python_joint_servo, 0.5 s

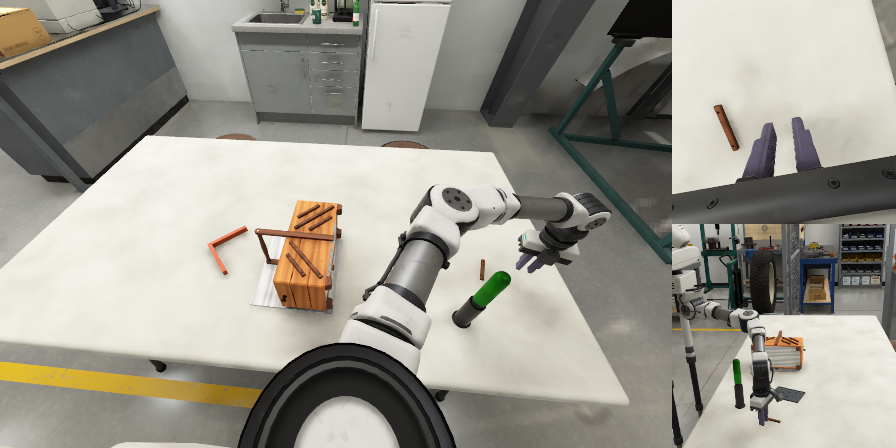R joints 19 88 102 59 86 79 -61, 676 -490 63, 0 0 -100, -30 -96 0, 19. Torso joints 657. Base. Head 5 49. Camera 248 7 685, 65 6 -76, 9 -100 0
arm.servo_j([0.336, 1.531, 1.779, 1.028, 1.495, 1.370, -1.059])
arm.gripper.move(0.019)
torso.move(0.657)
base.move(0.000, 0.000, 0.000)
head.move(0.094, 0.857)

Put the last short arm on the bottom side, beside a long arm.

arm.servo_j([0.184, 1.554, 1.791, 1.210, 1.507, 1.357, -1.088])
